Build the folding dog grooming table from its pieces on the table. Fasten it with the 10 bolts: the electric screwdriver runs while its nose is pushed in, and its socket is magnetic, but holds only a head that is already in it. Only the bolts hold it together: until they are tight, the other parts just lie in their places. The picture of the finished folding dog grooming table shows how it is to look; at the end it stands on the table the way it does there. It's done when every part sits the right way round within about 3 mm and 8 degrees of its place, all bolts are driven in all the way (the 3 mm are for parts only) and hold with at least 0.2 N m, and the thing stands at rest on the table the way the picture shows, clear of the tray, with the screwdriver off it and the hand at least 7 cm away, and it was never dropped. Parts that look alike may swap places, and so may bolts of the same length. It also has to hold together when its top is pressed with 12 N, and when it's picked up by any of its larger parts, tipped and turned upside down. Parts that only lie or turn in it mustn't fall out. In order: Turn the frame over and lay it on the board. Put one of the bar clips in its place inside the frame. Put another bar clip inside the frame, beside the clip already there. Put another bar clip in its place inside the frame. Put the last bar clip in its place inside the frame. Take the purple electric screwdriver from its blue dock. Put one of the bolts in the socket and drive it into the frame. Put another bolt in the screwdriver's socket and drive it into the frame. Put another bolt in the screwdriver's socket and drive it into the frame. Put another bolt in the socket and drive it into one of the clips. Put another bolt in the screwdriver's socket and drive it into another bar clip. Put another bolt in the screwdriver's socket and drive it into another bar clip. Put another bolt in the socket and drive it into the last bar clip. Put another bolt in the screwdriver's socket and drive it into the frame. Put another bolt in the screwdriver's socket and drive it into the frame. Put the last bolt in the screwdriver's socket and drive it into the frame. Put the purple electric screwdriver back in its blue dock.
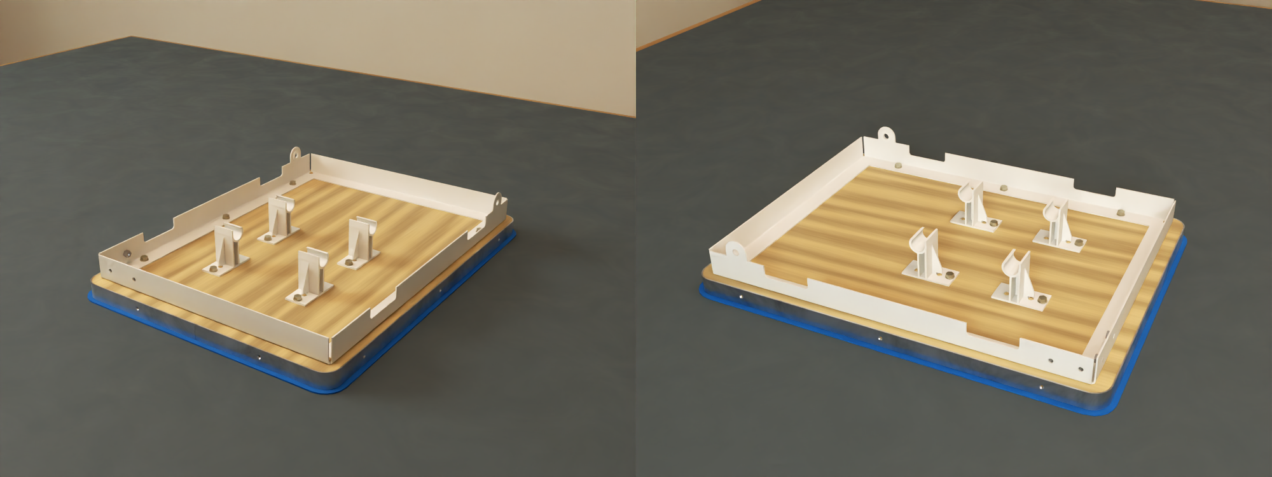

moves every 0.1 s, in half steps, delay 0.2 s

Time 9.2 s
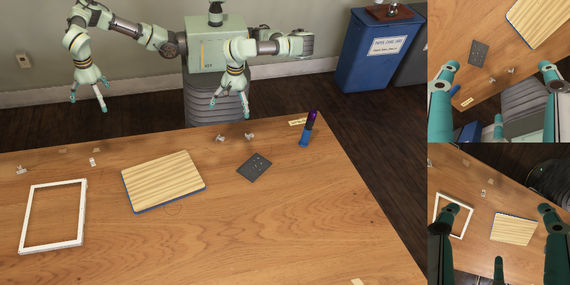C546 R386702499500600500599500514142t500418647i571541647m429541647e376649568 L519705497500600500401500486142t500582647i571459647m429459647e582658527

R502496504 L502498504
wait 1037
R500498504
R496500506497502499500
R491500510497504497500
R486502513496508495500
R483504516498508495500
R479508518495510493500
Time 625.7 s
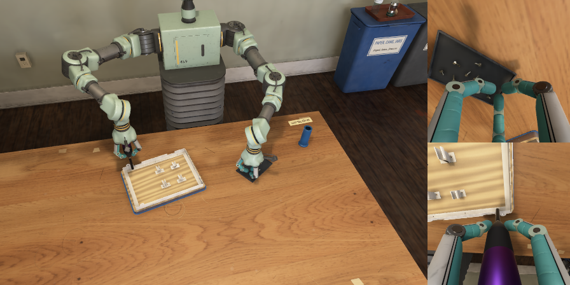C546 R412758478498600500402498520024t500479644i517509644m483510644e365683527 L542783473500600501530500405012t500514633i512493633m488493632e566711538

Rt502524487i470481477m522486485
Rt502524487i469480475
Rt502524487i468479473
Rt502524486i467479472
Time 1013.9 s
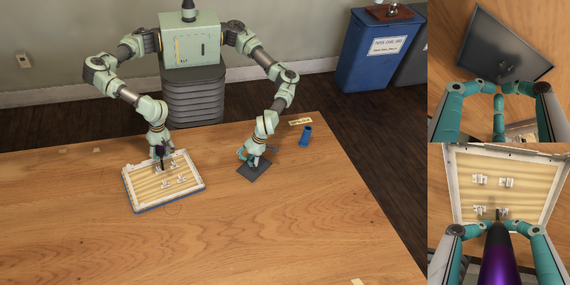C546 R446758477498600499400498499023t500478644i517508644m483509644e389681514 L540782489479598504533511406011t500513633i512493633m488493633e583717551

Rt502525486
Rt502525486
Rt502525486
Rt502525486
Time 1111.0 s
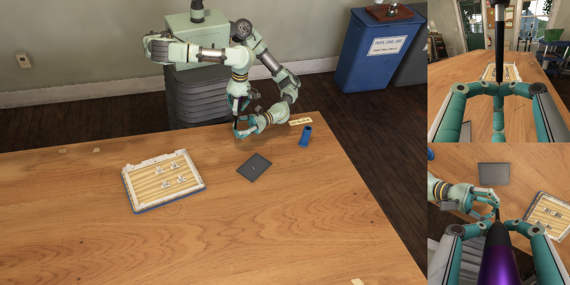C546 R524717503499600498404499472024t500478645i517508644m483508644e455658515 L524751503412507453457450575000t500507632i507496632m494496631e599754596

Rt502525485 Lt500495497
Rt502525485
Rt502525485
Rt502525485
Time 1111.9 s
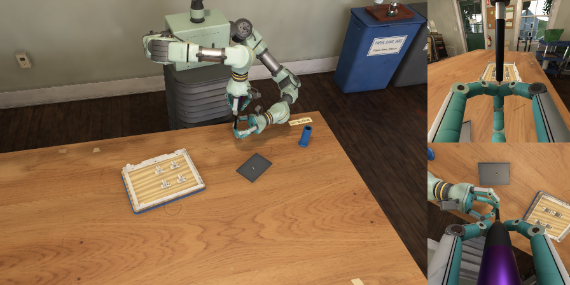C546 R524717503499600498404499472024t500478644i517508644m483508644e455658515 L524751503412507453457450575000t500507632i507496632m494496631e599754596

Rt502525485
Rt502525485
Rt502525485
Rt502525485
Rt502525485
Rt502525485
Rt502525485
Rt502525485
Rt502525485
Rt502525485
Rt502525485
Rt502525485
Rt502525485
Rt502525485
Rt502525485
Rt502525485
Rt502525485
Rt502525485
Rt502525485
Rt502525485
Rt502525485
Rt502525485
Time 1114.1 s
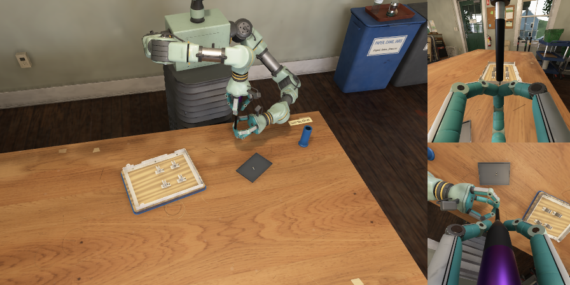C546 R524717503499600498404499472024t500478644i517508644m483508644e455658515 L524751503412507453457450575000t500507632i507496632m494496631e599754596

Rt502525485
Rt502525485
Rt502525485
Rt502525485
Rt502525485
Rt502525485
Rt502525485
Rt502525485
Rt502525485
Rt502525485
Rt502525485
Rt502525485
Rt502525485
Rt502525485
Rt502525485
Rt502525485
Rt502525485
Rt502525485
Rt502525485
Rt502525485
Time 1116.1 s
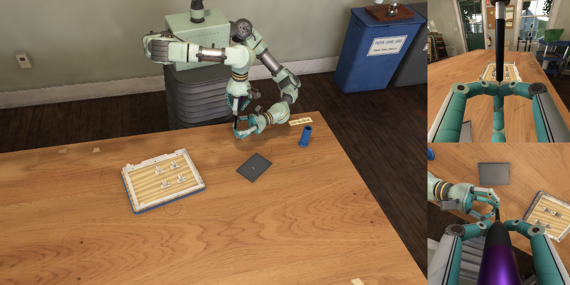C546 R524717503499600498404499472024t500478644i517508644m483508644e455658515 L524751503412507453457450575000t500507632i507496632m494496631e599754596

Rt502525485
Rt502525485
Rt502525485
Rt502525485
Rt502525485
Rt502525485 Lt500496498i494503496m504503497
R496490502t502525485 L502496505t500495497i493504495m505503496
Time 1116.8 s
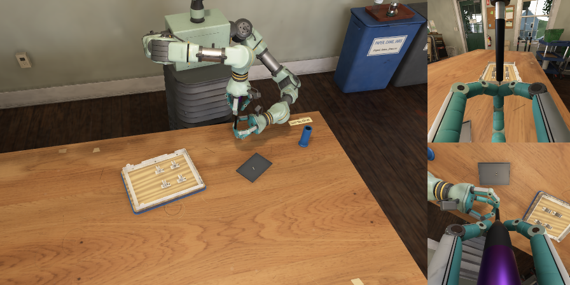C546 R524717503499600498404499472024t500478644i517508644m483508644e455658515 L524751503412507453457450575000t500507632i507496632m494496631e599754596

R496484500500502500500t502525485 L511498510
R482484488500514500500t502525485 L530500518504500500500t500498498i496502497m504502497
R465490474500530500500t502525485m523487484 L543504523512498501500t500501499i500500499m500500499
R436502449502552499500t502525485 L547506517537496505500t500506501i505497501m495497501
R415514430501570497500t502525485 L540508506564492511500t500504501i503498501m496498501
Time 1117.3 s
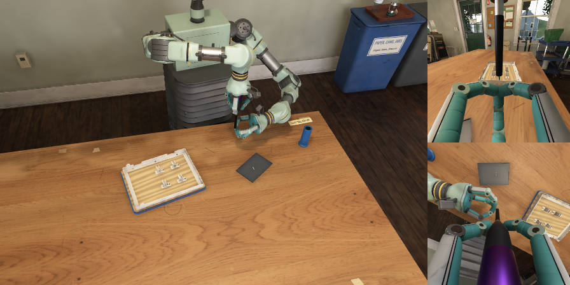C546 R524716502499600498404499474024t500478644i517508644m483508644e455658516 L526752504412507453457450575000t500507632i506497632m494496631e600754598

R401524419501582497500t502525486 L528508494585488515500t500505501i504497501m495498501
R400530417500586500500t502525486 L519508487592484516500t500503500
R401532419500586500500t502525486 L513506485594480515500
R403530418501586502500t502525486 L511506486593476514500
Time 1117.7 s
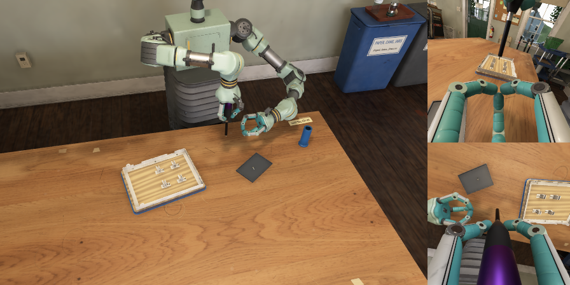C546 R512718491499600499401500511024t500478645i517508644m483508644e444660512 L534754506413516454458427554007t500512633i510494633m490494632e606748600

R401530414500586500500t502525486 L510506487593470512500
R400532413501586502500t502525486 L507506486591466513500
R399534413501584502500t502525486 L506506484589462513500
R396534417501584502500t502525486 L506506484588460512500
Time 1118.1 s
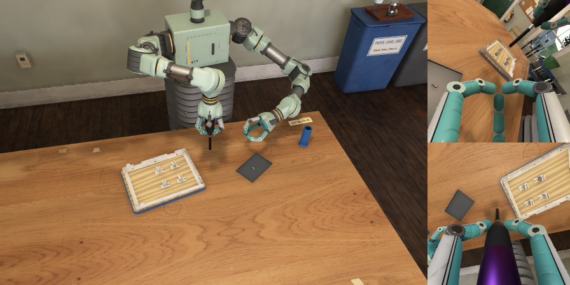C546 R495724476499600501419499559024t500478645i517508644m483508644e433665509 L537756503417534456463407500011t500514633i512493633m488493632e610736595

R396532417501586502500t502525485 L504506485585456511500
R397528414501586502500t502525486 L504504485585452511500
R402528416501584502500t502525486 L506506484583448509500
R407532423499580503500t502525486 L508506483580444508500e486444454
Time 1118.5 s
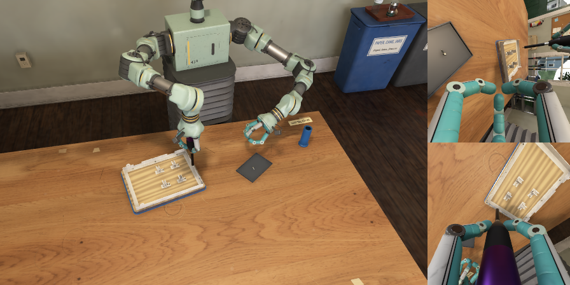C546 R478731461499600502459497591024t500478645i517508644m483508644e425671507 L538758500423550460476419446011t500514633i512493633m488493632e611726589

R424544437499568503500t502525485 L508506483579442507500
R441554456499552503500t502525485 L506504484577438506500
R465558476499530503500t502525485 L506506484574436505500
R484554494498514501500t502525485 L505506482571432502500
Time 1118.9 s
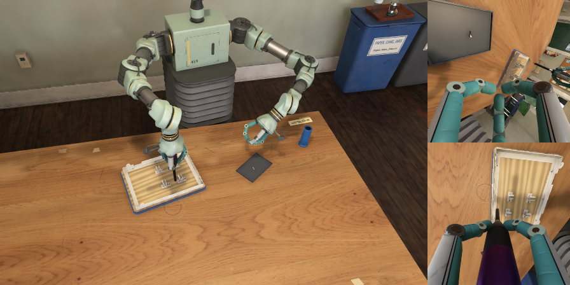C546 R462737446499600504507496600024t500478645i517508644m483508644e425678505 L540760497432564464504455411011t500514633i512493633m488493632e610717582

R496538502t502525485 L506506484566430502500
R499522507t502525485 L506506484565428500500
R500508504t502525485 L505508487561424499500
R500500504t502525485 L506508484560422498500
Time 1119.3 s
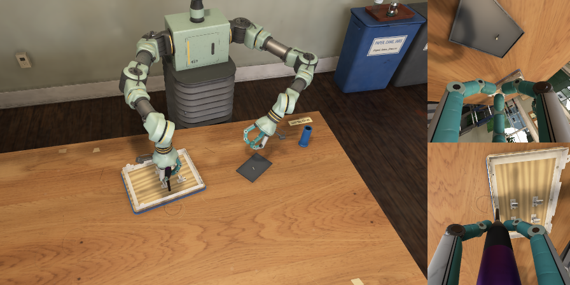C546 R457748442499600504520497598024t500478644i517508644m483508644e425685503 L541762493443577470542496409011t500514633i512493633m488493632e606709574

Rt502525486 L507508486555420496500
R498496505t502525486 L506506484552418495500
Rt502525485 L507508486550416494500
R498494505t502525485 L506508484546414491500
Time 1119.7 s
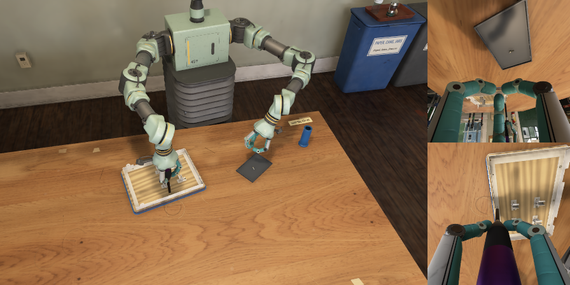C546 R457749442499600503520497598024t500478645i517508644m483508644e424686503 L543764490456587477577524441011t500514633i512493633m488493632e601703567

Rt502525485 L506510484544414490500
Rt502525486 L504510485540412487500
Rt502525486 L504512485536410487500
Rt502525485 L506514484532410484500
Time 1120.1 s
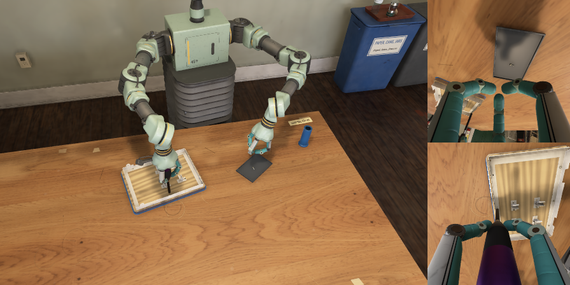C546 R457749442499600503520497598024t500478644i517508644m483508644e424685503 L544766487470594484595530494011t500514633i512493633m488493632e593699560

Rt502525485 L507516486527408482500
Rt502525485 L507520486524408481500
Rt502525485 L507532486522412480500
Rt502525486 L505544487517418479500
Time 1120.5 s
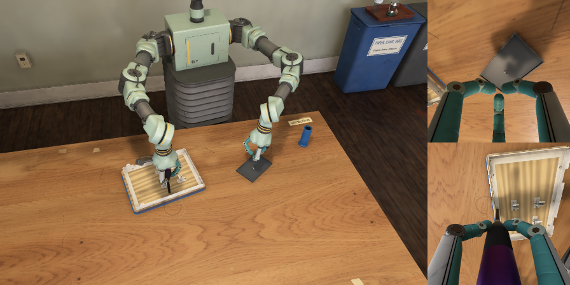C546 R457749442499600503520497598024t500478644i517508644m483508644e424685503 L546769484485599492585517550011t500514633i512493633m488493632e583697553

Rt502525486 L503552492511442484500
Rt502525485 L501550497
Rt502525485 L502540504
Rt502525485 L502526505
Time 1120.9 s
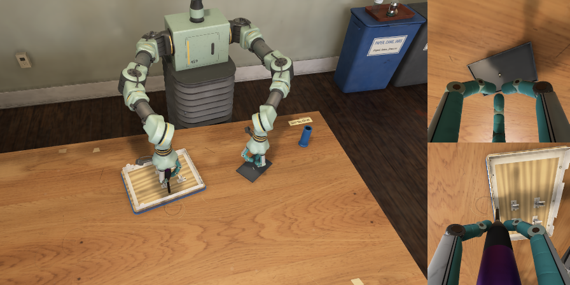C546 R457749442499600503520497598024t500478645i517508644m483508644e424685503 L547777482498600500552501585011t500514633i512493633m488493632e572700547

Rt502525485 L502512504
Rt502525485
Rt502525485 L497500503
Rt502525485
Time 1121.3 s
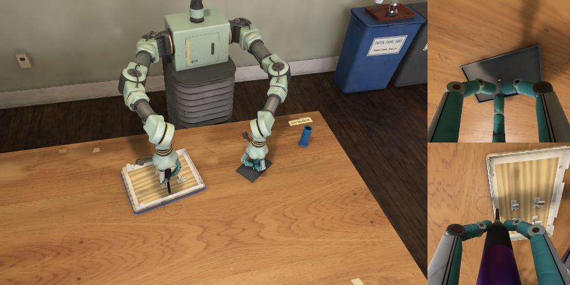C546 R457749442499600503520497598024t500478644i517508644m483508644e424685503 L548782482500600500549500587011t500514633i512493633m488493632e571704546

Rt502525485 L500498504
Rt502525485
Rt502525485
Rt502525485
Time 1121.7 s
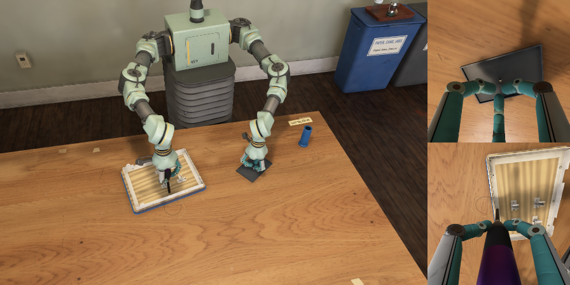C546 R457749442499600503520497598024t500478644i517508644m483508644e424685503 L547783481500600500549500587011t500514633i512493633m488493632e571704546

Rt502525485
Rt502525485
Rt502525485
Rt502525485
Rt502525485
Rt502525485
Rt502525485
Rt502525485
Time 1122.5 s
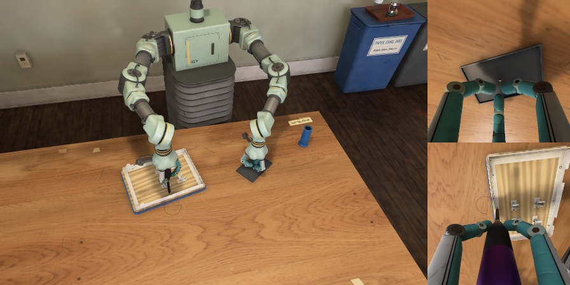C546 R457749442499600503520497598024t500478644i517508644m483508644e424685503 L547783482500600500549500587011t500514633i512493633m488493632e571704546

Rt502525485
Rt502525485
Rt502525485
Rt502525485
Rt502525485
Rt502525485
Rt502525485
Rt502525485
Rt502525485
Rt502525485
Rt502525485
Rt502525485
Rt502525485
Rt502525485
Rt502525485
Rt502525485
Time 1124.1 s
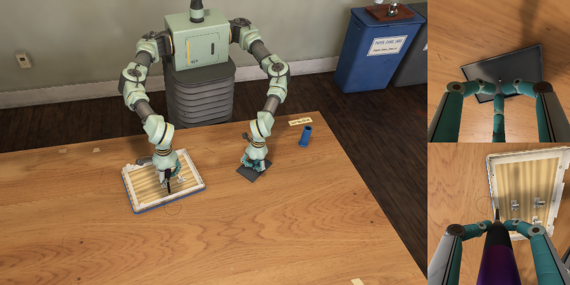C546 R457749442499600503520497598024t500478644i517508644m483508644e424685503 L547783482500600500549500587011t500514633i512493633m488493632e571704546

Rt502525485
Rt502525485
Rt502525485
Rt502525485
Rt502525485
Rt502525485
Rt502525485
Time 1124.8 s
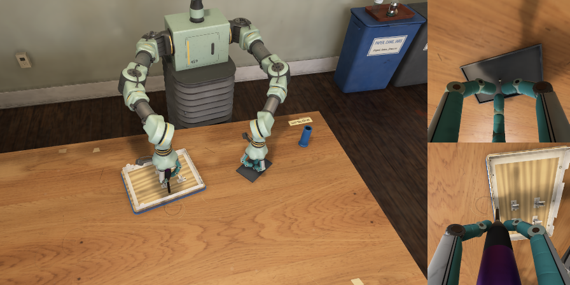C546 R457749442499600503520497598024t500478644i517508644m483508644e424685503 L547783482500600500549500587011t500514633i512493633m488493632e571704546

Rt502525485
Rt502525485
Rt502525485
Rt502525485
Rt502525485
Rt502525485
Rt502525485
Rt502525485
Rt502525485
Rt502525485
Rt502525485
Rt502525485
Rt502525485
Rt502525485
Rt502525485
Rt502525485
Rt502525485
Rt502525485
Rt502525485
Rt502525485
Rt502525485
Rt502525485
Rt502525485
Rt502525485
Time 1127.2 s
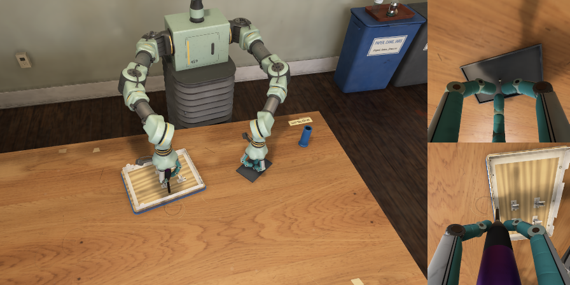C546 R457749442499600503520497598024t500478644i517508644m483508644e424685503 L547783482500600500549500587011t500514633i512493633m488493632e571704546

Rt502525485
Rt502525485
Rt502525485
Rt502525485
Rt502525485
Rt502525485
Rt502525485
Rt502525485
Rt502525485
Rt502525485
Rt502525485
Rt502525485
Rt502525485
Rt502525485
Rt502525485
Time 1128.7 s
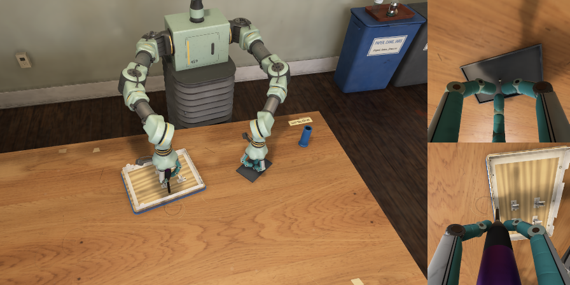C546 R457749442499600503520497598024t500478644i517508644m483508644e424685503 L547783482500600500549500587011t500514633i512493633m488493632e571704546

Rt502525485
Rt502525485
Rt502525485
Rt502525485
Rt502525485
Rt502525485
Rt502525485
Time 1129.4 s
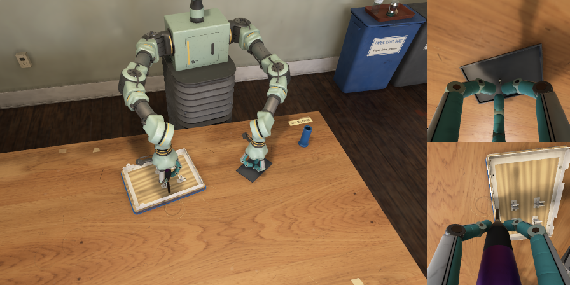C546 R457749442499600503520497598024t500478644i517508644m483508644e424685503 L547783482500600500549500587011t500514633i512493633m488493632e571704546

Rt502525485
Rt502525485
Rt502525485
Rt502525485
Rt502525485
Rt502525485
Rt502525485
Rt502525485
Rt502525485
Rt502525485
Rt502525485
Rt502525485
Rt502525485
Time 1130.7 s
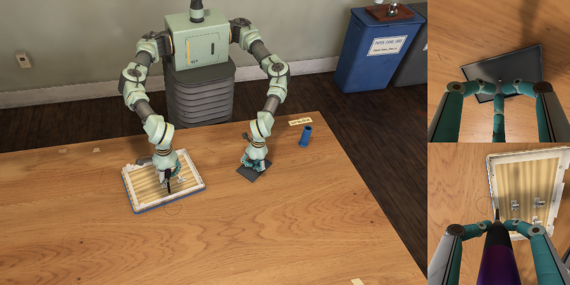C546 R457749442499600503520497598024t500478644i517508644m483508644e424685503 L547783482500600500549500587011t500514633i512493633m488493632e571704546

Rt502525485i469479471
Rt502525485
Rt502525485
Rt502525486i469479472
Rt502525486
Rt502525485
Rt502525485
Rt502525485
R501496506t502525485
R501500508t502525485
R501504508t502525485
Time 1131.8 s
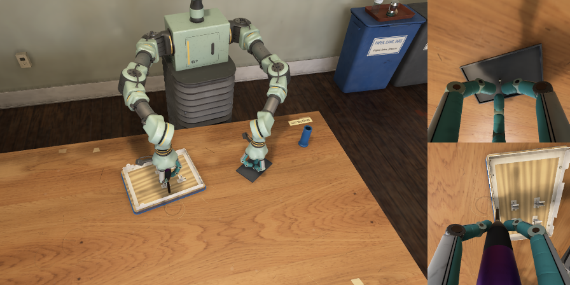C546 R457749442499600503520497598024t500478644i517508644m483508644e424685503 L547783482500600500549500587011t500514633i512493633m488493632e571704546

R501508508t502525485
R501510506t502525485
R502512505t502525485
R503516503t502525485
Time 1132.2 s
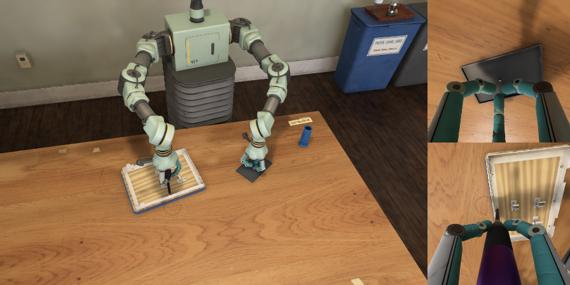C546 R457751443499600503520497598024t500478644i517508644m483508644e424686503 L547783482500600500549500587011t500514633i512493633m488493632e571704546

R503520503t502525485
R502516504t502525485
Rt502525485
Rt502525486
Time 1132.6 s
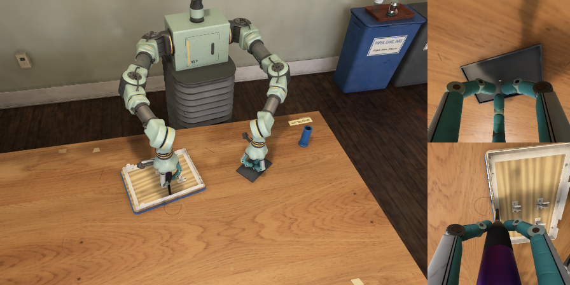C546 R457755442499600503520497598024t500478644i517508644m483508644e424688503 L547783482500600500549500587011t500514633i512493633m488493632e571704546

Rt502525485
Rt502525485
Rt502525485
Rt502525485
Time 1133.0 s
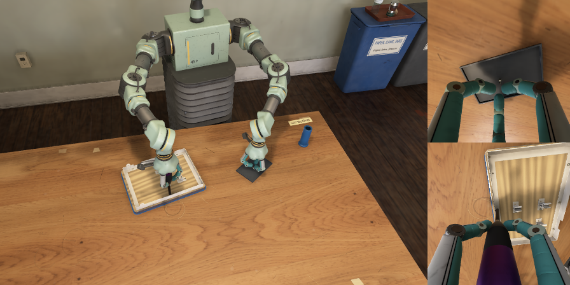C546 R457756442499600503520497598024t500478644i517508644m483508644e424689503 L547783482500600500549500587011t500514633i512493633m488493632e571704546

Rt502525485
Rt502525485
Rt502525485
Rt502525485
Rt502525485
Rt502525485
Rt502525485
R500498504t502525485
R501504506t502525485
R501508506t502525485
R501510506t502525485
R501512506t502525486
Rt502525486
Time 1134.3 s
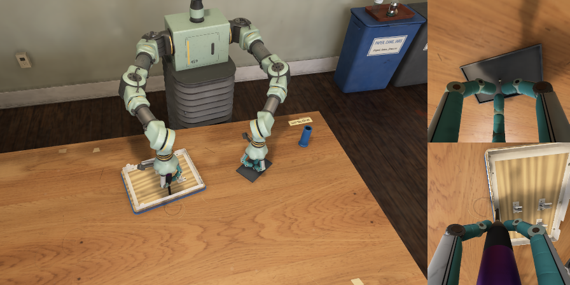C546 R457756442499600503520497598024t500478644i517508644m483508644e424689503 L547783482500600500549500587011t500514633i512493633m488493632e571704546

R500506504t502525486
Rt502525486
R500506504t502525486
R501508506t502525486
